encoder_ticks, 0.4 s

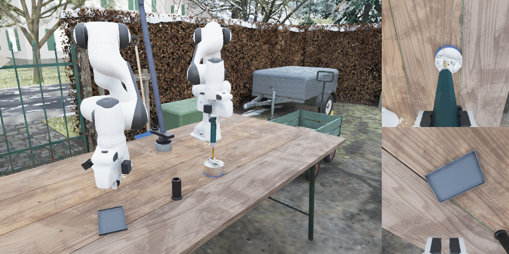R joints -18 0 -9 145 0 35 -67, 465 -569 932, 0 1 -100, -64 77 1, 9. L joints 28 -3 19 132 1 50 -46, 405 -11 1027, 0 -1 -100, 100 -4 0, 28. Camera 1232 -954 1387, -69 66 -30, 69 72 0
1843,2051,1942,3701,2050,2444,1283,9,2371,2018,2259,3548,2063,2621,1524,28

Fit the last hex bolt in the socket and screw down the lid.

1843,2051,1942,3700,2050,2444,1283,10,2371,2014,2259,3551,2065,2619,1522,0
